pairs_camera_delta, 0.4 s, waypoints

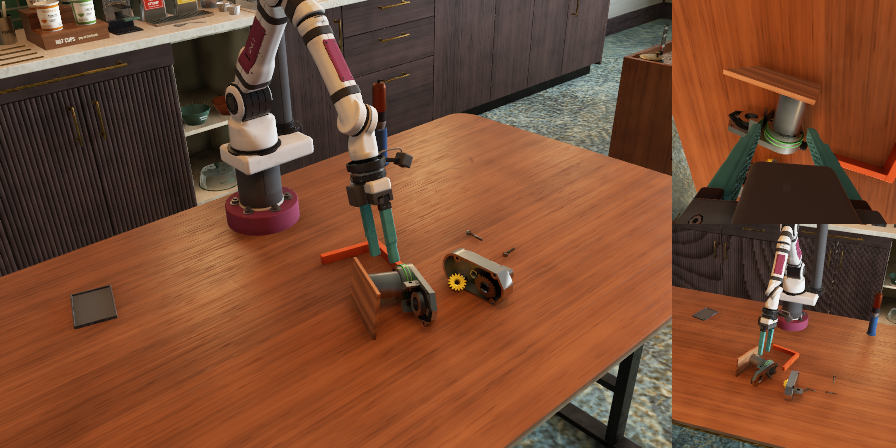R 86 51 1197, 20 95 24, -43 -13 89, 58. Camera 737, -5 -87 -49

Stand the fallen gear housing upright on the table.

position x=+17 y=-9 z=-17 rotation rx=-1.5 ry=-26.1 rz=-4.3
